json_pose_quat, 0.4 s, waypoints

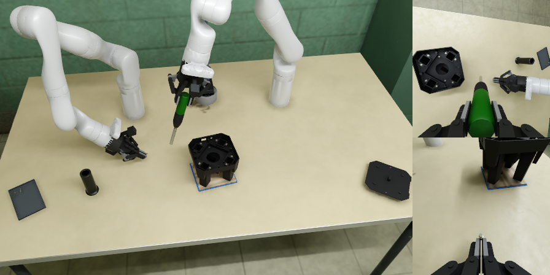R 359 -295 59, 0 71 -71, 100 0 0, 2. L 408 -115 361, 1 -27 -96, 0 -96 27, 31. Camera 1292 -143 1121, -68 7 -73, 12 99 -1
{"right": {"position": [0.359, -0.295, 0.059], "rotation": [0.270, -0.654, -0.652, -0.271], "gripper": 0.002}, "left": {"position": [0.408, -0.115, 0.361], "rotation": [0.139, 0.990, -0.001, 0.007], "gripper": 0.031}}

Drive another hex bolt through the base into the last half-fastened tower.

{"right": {"position": [0.359, -0.294, 0.059], "rotation": [0.269, -0.654, -0.653, -0.271], "gripper": 0.000}, "left": {"position": [0.362, -0.140, 0.290], "rotation": [0.253, 0.967, 0.000, 0.006], "gripper": 0.021}}
